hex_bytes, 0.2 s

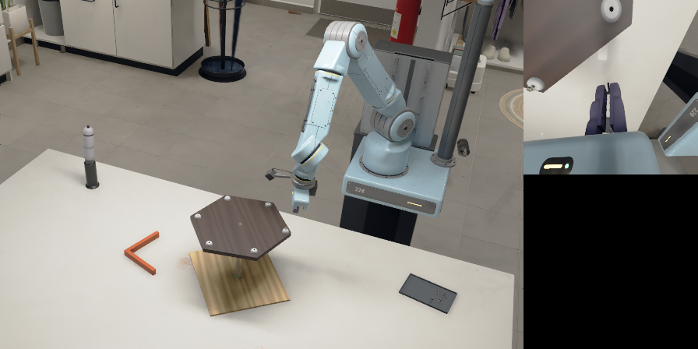R 159 1048 1413, -10 99 8, 4 -7 100, 6. Base. Camera 1266, 3 56 83, 100 -6 0

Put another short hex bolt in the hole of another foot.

9E688B7657F37166F2FFC800800800
